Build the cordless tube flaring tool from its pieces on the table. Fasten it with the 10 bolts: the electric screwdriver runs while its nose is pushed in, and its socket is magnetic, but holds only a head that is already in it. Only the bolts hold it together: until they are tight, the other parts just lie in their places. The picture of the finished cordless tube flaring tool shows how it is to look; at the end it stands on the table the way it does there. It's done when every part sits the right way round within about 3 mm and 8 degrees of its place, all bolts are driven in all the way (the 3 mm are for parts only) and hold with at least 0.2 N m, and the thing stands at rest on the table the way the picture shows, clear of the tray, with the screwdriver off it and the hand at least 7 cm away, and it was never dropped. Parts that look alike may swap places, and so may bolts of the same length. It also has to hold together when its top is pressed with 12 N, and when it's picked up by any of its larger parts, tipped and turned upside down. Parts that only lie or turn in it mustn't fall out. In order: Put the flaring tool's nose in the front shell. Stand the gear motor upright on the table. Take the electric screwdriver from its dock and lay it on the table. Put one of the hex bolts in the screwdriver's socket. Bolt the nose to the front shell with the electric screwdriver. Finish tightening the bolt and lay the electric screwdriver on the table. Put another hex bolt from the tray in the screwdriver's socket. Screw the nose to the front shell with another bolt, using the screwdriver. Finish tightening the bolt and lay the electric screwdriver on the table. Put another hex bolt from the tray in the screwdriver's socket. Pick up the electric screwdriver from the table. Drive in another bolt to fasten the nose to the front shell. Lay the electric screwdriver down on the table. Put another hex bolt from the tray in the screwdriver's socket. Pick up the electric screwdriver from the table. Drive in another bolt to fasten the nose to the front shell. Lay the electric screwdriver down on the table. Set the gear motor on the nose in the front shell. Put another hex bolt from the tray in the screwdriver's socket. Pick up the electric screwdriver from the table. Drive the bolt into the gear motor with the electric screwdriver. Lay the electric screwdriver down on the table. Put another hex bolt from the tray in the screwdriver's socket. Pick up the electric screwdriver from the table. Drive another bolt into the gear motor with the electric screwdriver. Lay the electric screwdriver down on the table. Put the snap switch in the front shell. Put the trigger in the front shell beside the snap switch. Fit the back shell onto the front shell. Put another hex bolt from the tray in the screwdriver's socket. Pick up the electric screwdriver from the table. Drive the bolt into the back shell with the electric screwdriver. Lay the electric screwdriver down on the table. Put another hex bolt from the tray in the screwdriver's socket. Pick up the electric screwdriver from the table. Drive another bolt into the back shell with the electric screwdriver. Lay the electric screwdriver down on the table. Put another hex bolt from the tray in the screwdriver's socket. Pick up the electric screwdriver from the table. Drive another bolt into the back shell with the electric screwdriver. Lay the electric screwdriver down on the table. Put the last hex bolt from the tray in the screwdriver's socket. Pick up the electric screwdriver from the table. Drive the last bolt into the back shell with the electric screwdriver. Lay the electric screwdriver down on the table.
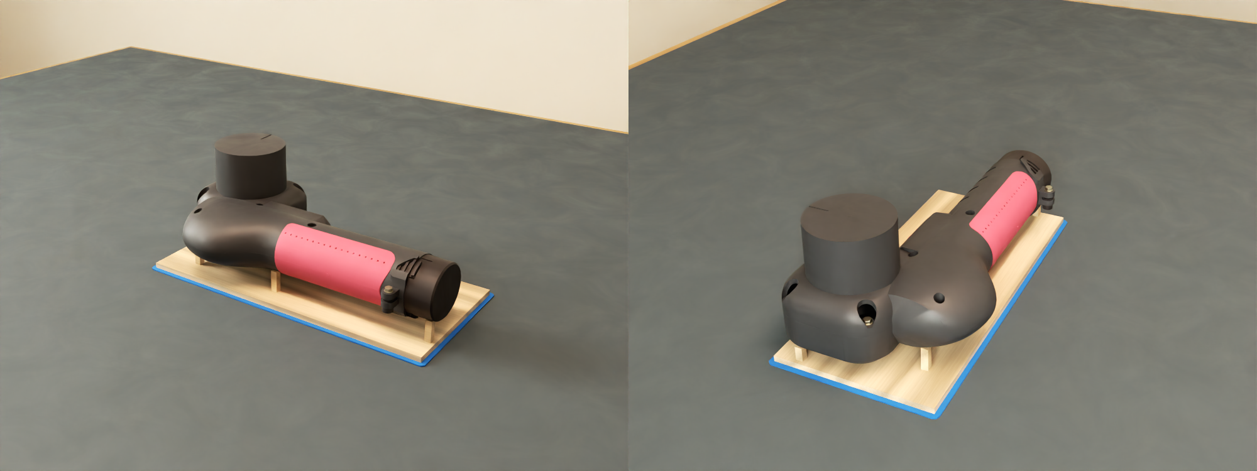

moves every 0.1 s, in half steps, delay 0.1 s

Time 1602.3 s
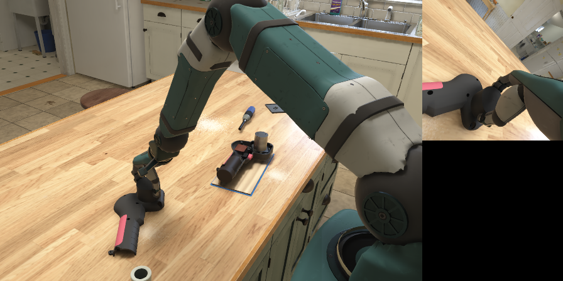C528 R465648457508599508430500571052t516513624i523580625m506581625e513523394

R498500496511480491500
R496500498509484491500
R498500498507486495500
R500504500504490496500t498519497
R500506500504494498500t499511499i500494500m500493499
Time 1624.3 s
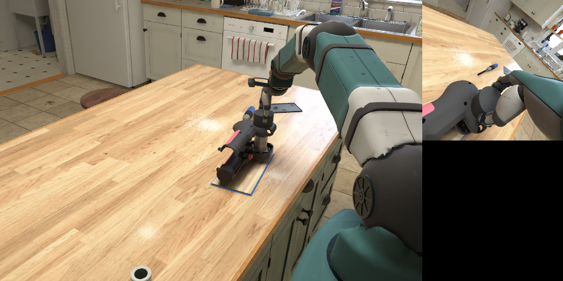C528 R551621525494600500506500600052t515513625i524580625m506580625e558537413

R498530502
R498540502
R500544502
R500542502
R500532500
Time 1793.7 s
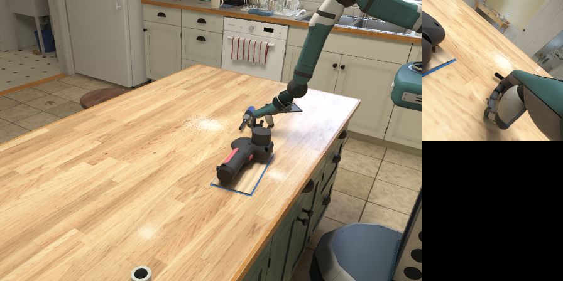C528 R555663572495599489408500538000t518535606i519556607m507544566e610526564

Rt500494500i499505500m499500506
hold
Rt500499500m500499506
Rt500503499i500497499m500500502
Rt500506499i501495499m500500497
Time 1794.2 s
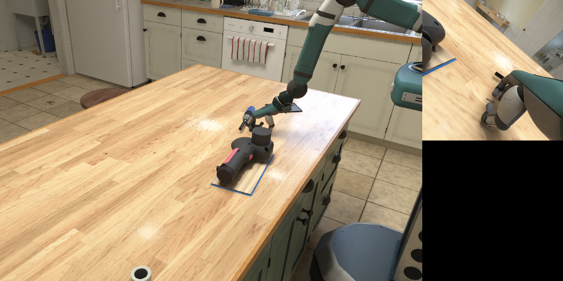C528 R555663571495599489408500538009t518529606i518564607m506543573e610526564

Rm500500497
Rt500504499m500500497
Rt500498501i499503501m500500503
R500486500m500499503
R500468498
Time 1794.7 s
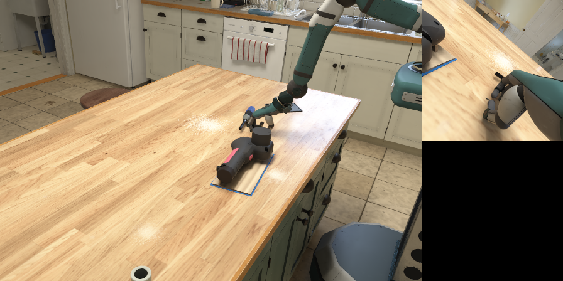C528 R555663571495599489408500538002t518535605i518560607m506543570e610526564

R500470498m500500502
R500486500m500501501
hold
hold
hold
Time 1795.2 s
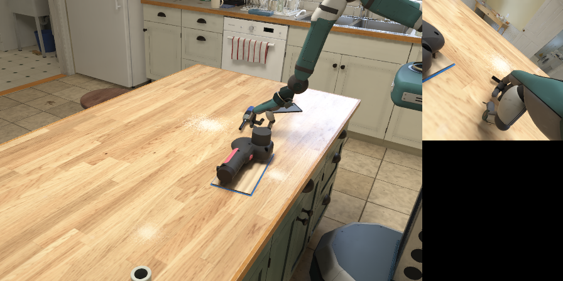C528 R555658571495599489408500538006t518532606i518563608m506543574e612522563

hold
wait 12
R489490511502500500500
R467470531504500502500
R456462542506500503500
R462466539506500503500
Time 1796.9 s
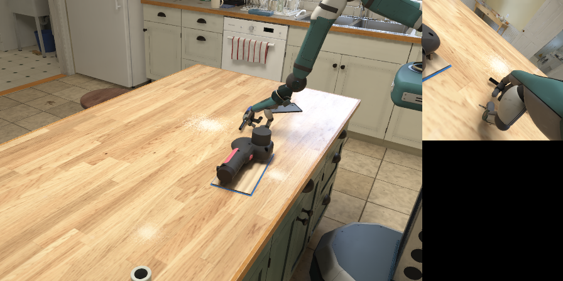C528 R551654575494599491408498538006t518532606i518563608m506543574e613520565

R477478528504500502500
R491490513
R498498504
hold
hold
hold
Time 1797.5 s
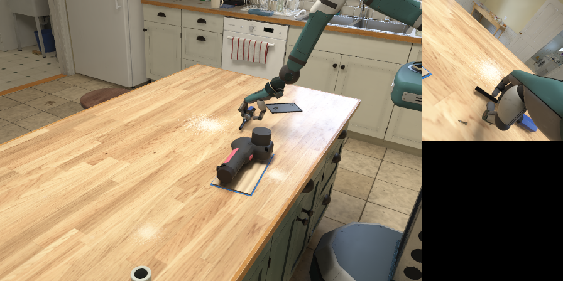C528 R547651580493599493408496538006t518532606i518563608m506543574e614520566

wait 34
R502500498
R511506491500498498500t500503499i500497499m500500499
R520514482500496496500m500500497
R527524470501492494500t500503499
R531530463501492492500i500498499m500500497
R531538465501492492500t500502500m500500497
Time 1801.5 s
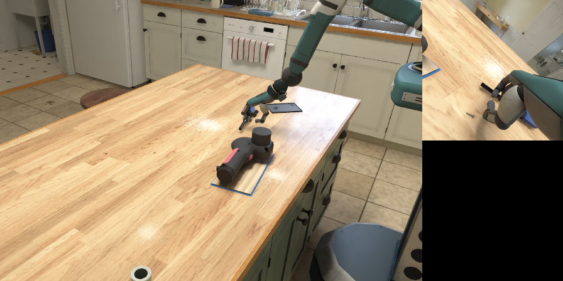C528 R551653576496600493407499536003t518534605i518561607m506543572e613520565

R525540472501494494500t500498501i500501501m500500502
R514534483m500500502
R505522492m500501503
R502512498500500500500m500500502
R502506500m500500502
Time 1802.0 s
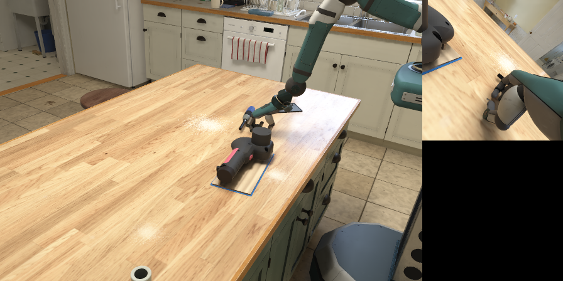C528 R556662570500600493405503531004t518533606i518561608m506544572e611526563

hold
R500502500t500504500i500495500
hold
hold
Rt500502500i501495500
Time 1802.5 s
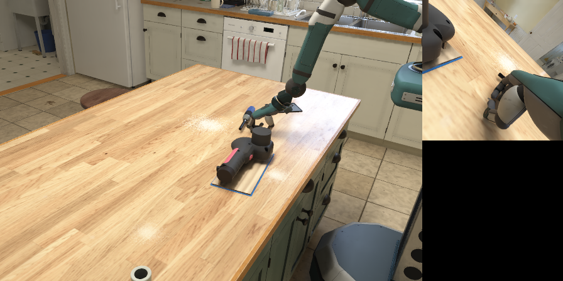C528 R556662571500600493405502531000t518536606i518558608m506543574e611526563

hold
Rt500502500i501496500
Ri500496500
Rt500502500
Rt500503500
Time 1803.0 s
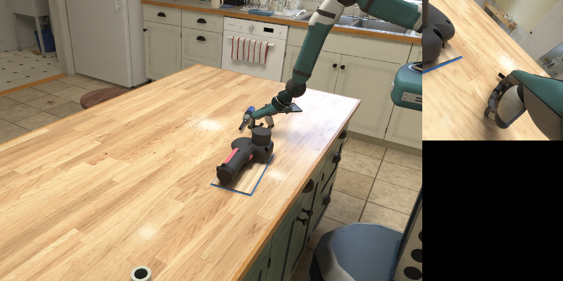C528 R556663570500600493405502531000t518538606i519553607m506544574e611526563

Rt500499500i500501500
Rt500501499i500498499
Rt500502498i500497498m500500497
hold
Rm500500497
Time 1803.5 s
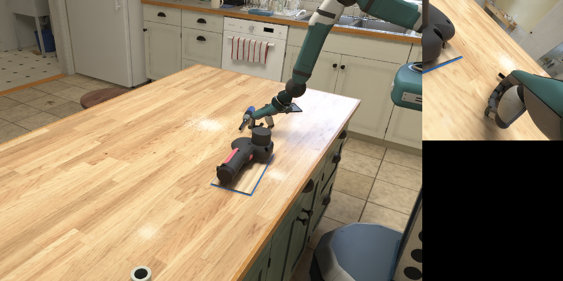C528 R556663570500600493405502531000t518539605i519552607m507544572e611526563

Rm500500497
Rm500500497
Rm500500497
Rm500500497
Rm500500497
hold
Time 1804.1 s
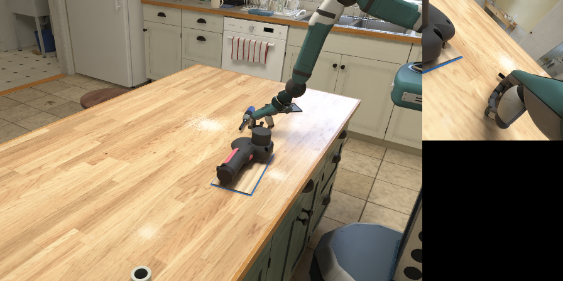C528 R556663570500600493405502531000t518539605i519552607m507544567e611526563

Rm500501498
R500500500
R500498500
R500494500
R502490502
R502486500
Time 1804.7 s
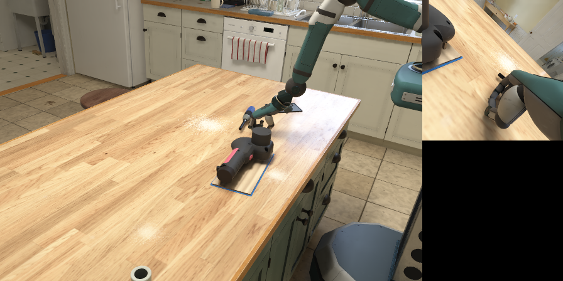C528 R556662570500600493405503531000t518539605i519552607m507545564e611525563

R502484500
R502488500
R502494500t500502500
hold
hold
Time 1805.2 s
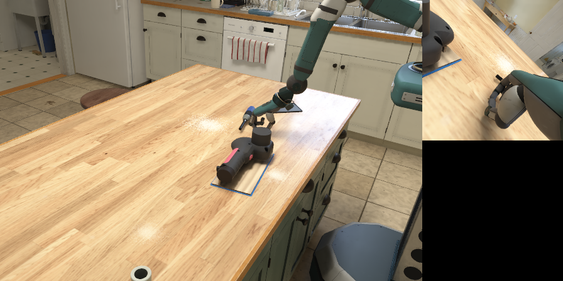C528 R557659571500600493405503531000t518539606i519552607m507545564e612523563

hold
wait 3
R492490497500498502500t500503499i501496498
R480476494501498506500t500503498m500500499
R471474489503498516500i501495497
R467482487503500528500
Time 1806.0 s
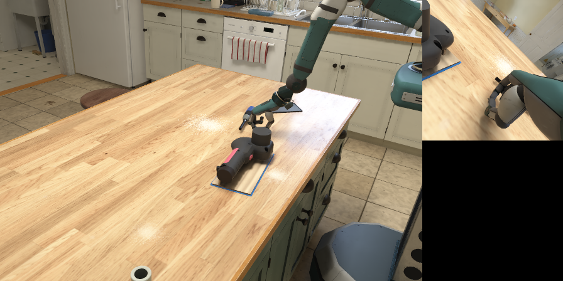C528 R554656570497600493405499530000t518539606i519552608m507545564e612521562

R467492485503500534500m500500499
R469496485503500534500t501504498
R469496487503500534500
R467494489503500536500
R461506492503500530500
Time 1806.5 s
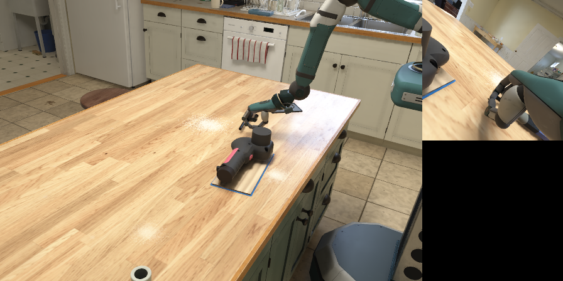C528 R545654567472596496408474530000t518539606i519552607m507545563e610526560

R452522498502500520500
R457528504501500512500
R473522514499502506500
R489512515
R499504512500502500500
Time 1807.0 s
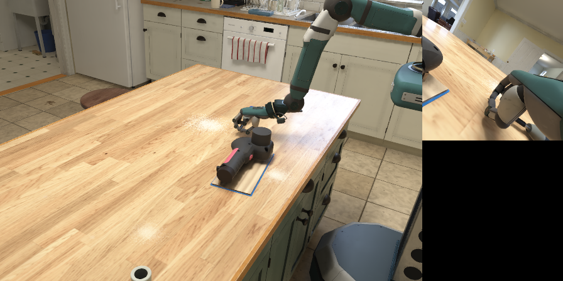C528 R534658568456590497414459530000t518539606i519552607m507545563e606538560

R501502506
hold
R500500502
hold
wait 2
Rt500504499
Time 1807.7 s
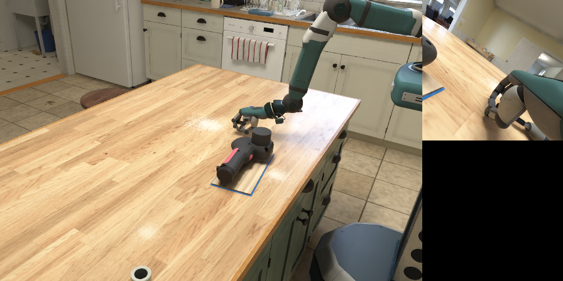C528 R534659569456590498414459530000t518539606i519552607m507545563e606539561

hold
hold
hold
Ri501495497
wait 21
Ri501495496
hold
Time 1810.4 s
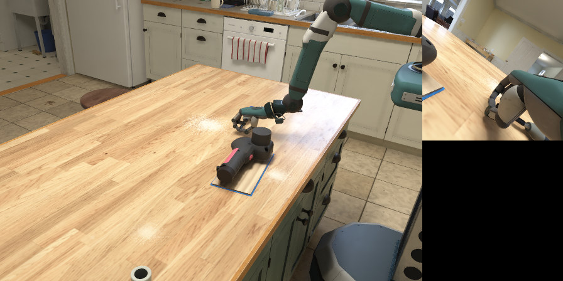C528 R534658569456590498414459530000t518539606i519552608m507545563e606539561

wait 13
Rt501503499
hold
hold
hold
hold
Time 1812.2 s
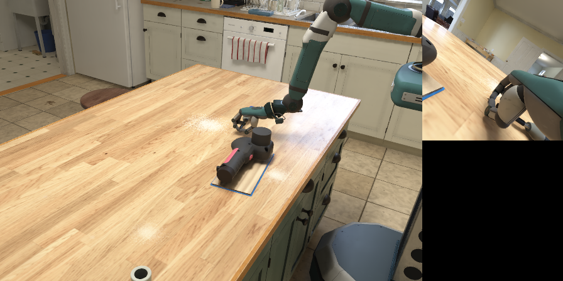C528 R534658569456590498414459530000t518539606i519552608m507545563e606539561

hold
hold
hold
hold
hold
hold
hold
hold
hold
hold
hold
hold
hold
Rt500503499
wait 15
Ri501494496
hold
hold
hold
hold
hold
hold
R502500504
R501500508500502500500
R501500508
R501500506
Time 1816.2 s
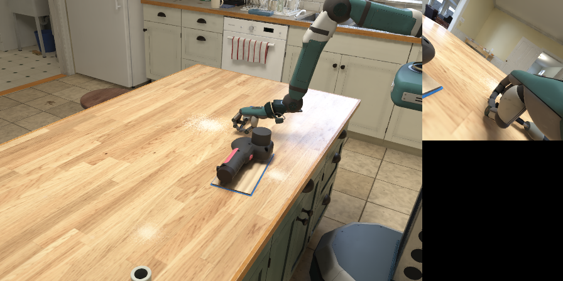C528 R534659570456590498414459531000t518539606i519552608m507545563e606539561

R502500504500500502500
R502500504502500504500
R502498504502500504500
R502496502502500504500
R502498500502500504500
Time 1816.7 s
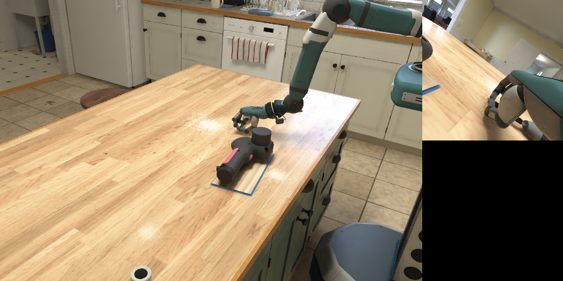C528 R535658571454589499415456531000t518539607i519552608m507545563e606539562

R504502500501500506500
R502504500i501495496
R500504500502500504500
R498500500502500504500
R498498502502500504500t500505497i500497499
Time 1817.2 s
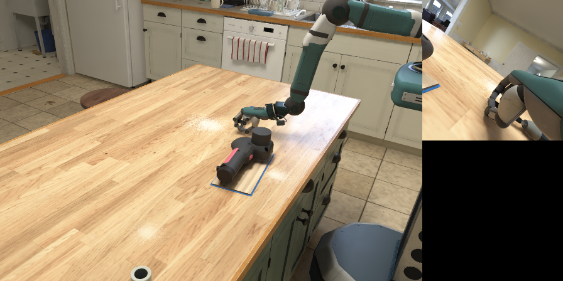C528 R535658571450587500417453530000t518539607i520550606m507545563e606541562

R500498502500500504500
hold
hold
hold
hold
R500500500
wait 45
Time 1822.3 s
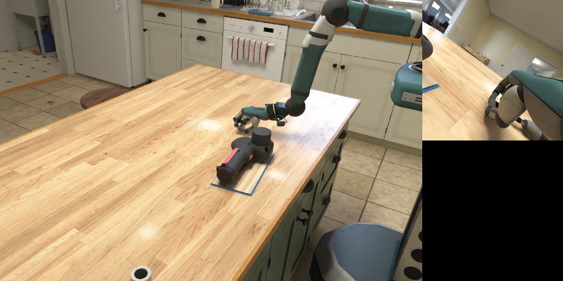C528 R535658571448586500418451530000t518540606i519550607m507545563e606542562

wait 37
Rt500503498i500498499m500500501
Rt500498499i499504500m500498504
Rt500494501i499509501m500499506
Rt500493501i499510501m499499509
Rt500495501
Rm500500505
hold
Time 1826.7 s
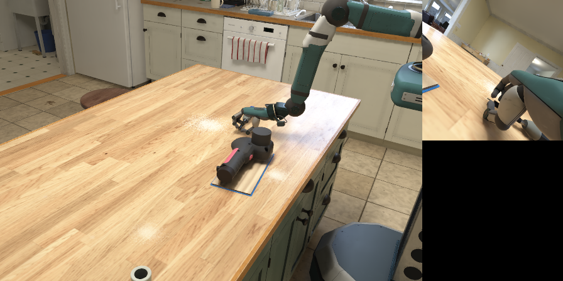C528 R535658571448586500418451530003t518534606i518560608m506543572e606542562

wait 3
R502494500
R506486501500500500500
R506486501
hold
hold
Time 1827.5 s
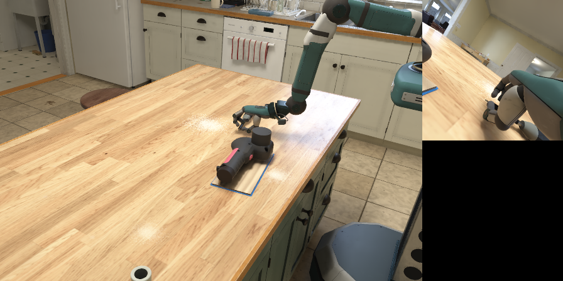C528 R536656571448586500418451530003t518533607i518561608m507543574e606540562

hold
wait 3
R502490504
R507470513500502498500
R513456533501506492500
R519452560502508480500
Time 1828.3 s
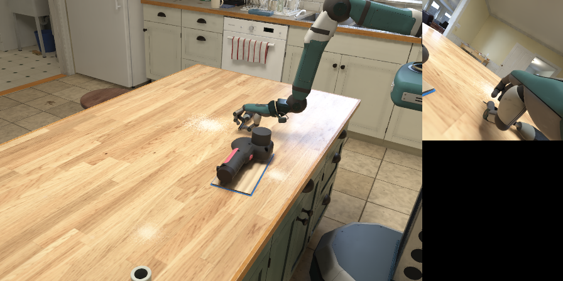C528 R536654572449586501418451531003t518533607i518561608m507543574e607537563

R523460580501510468500
R526470589500510458500
R528480593496510453500
R525480597494510453500
R522482590494508459500
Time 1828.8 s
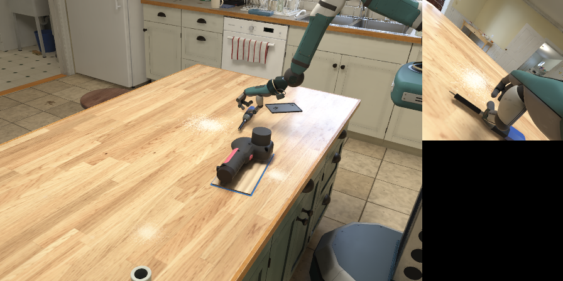C528 R543645591475597504411476538003t518533607i518561608m507543574e615520571

R521488576495506467500
R519500558496504480500
R514508543499504490500
R510510527500504496500
hold
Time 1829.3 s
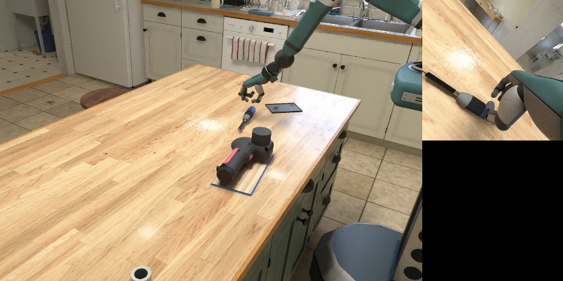C528 R549644608500600500410500543003t518533607i518561608m507543574e620517578

hold
hold
R500500502
hold
Rt500499501i499501502m500500501
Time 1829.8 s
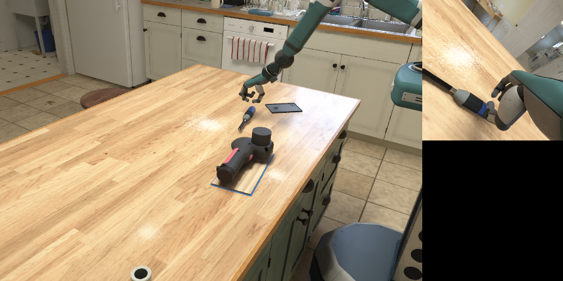C528 R549644610500600500410500544003t518533607i518561608m507543574e620518579

Rt500493508i499509510m499501510
Rt500481516i500524517m498512533
Rt499467516i504537514m498539546
Rt498464509i504534506m500553540
Rt499474502i506520500m502549519
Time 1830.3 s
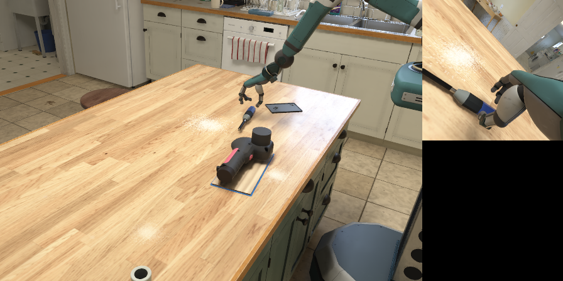C528 R549645610500600500410500544070t517502625i520598626m504576622e620518579

Rt499487498i504508498m502530503
Rt499495499m501514499
Rt499497499
Ri500503499
hold
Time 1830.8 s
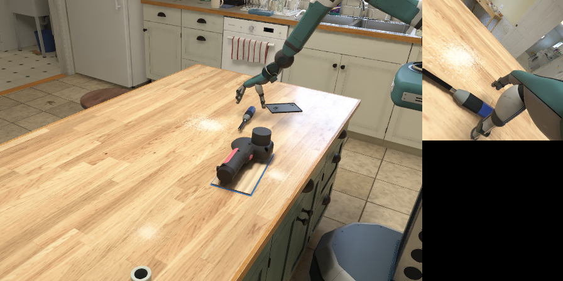C528 R549644610500600500410500544096t515488623i524602625m506606625e620518579

hold
hold
hold
hold
hold
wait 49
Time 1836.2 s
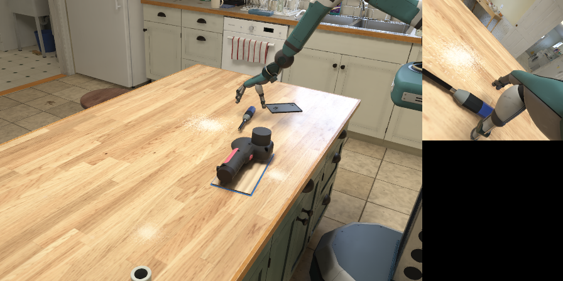C528 R549644610500600500410500544096t515488623i524605625m506606625e620518579

hold
hold
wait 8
R500502498500498500500t500512502i500492501m500493500
R499510494504494498500t500517502i500488501m500488500
R495522488506488499500t500515501m500488500
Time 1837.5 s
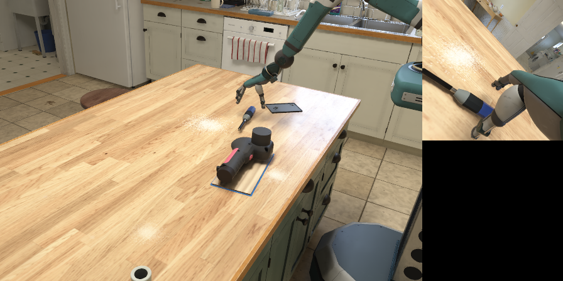C528 R549645610500600501410500543092t515494624i523599626m506602625e620518579

R491536483508484497500t500510500m500488500
R491544483508484497500t500508500i500494499m500488500
R495542490t500505500i500491500m500495500
R498534496502496498500i500497500m500495500
R498522498i500497500
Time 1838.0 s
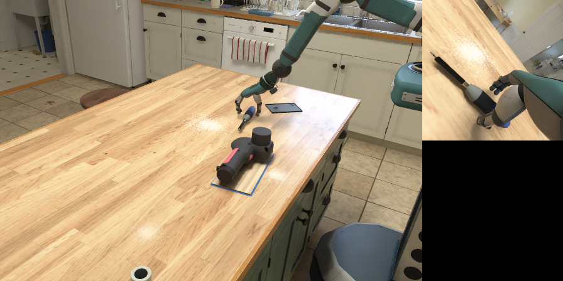C528 R548654607502600506406500534062t516509625i523586626m506586625e616525579

R498512500t500501500i500500499m500498500
R500506500t500511499i500494500m500495499
Rt501521497i500490499m500490498
Rt501521497i500489499m500489498
Rt499501501i500495500m500496501
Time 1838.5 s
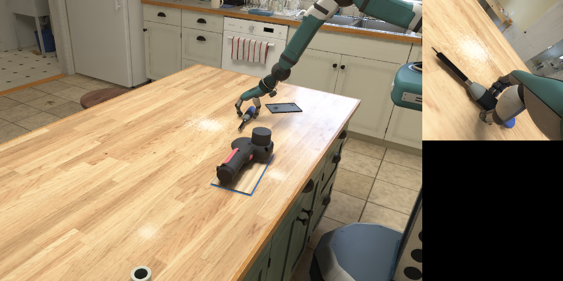C528 R547657607502600507406500533039t516523623i523578625m506577624e615528579

Rt499492501i500496500m500497501
R498500500t499492501i500496500m500497501
Ri500496500m500496500
Ri500496500m500496500
Ri500497500m500496500
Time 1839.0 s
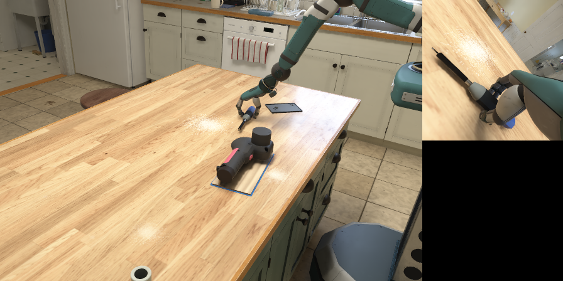C528 R547657607502600506406500533038t515518624i523571625m506571625e615528579

Ri500496500m500496500
Ri500497500m500496500
Ri500496500m500501500
Rt500505500i500499500m500499500
Rt501515498i500495499m500494498
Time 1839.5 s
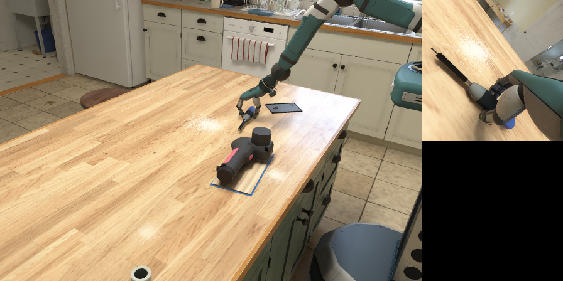C528 R547657607502600507406500533035t515518624i524568625m506569625e615528579

Rt502526494i499490497m500488496
Rt503528491i498487496m499486494
hold
Rt503528491i498484495m499483494
Rt503527491
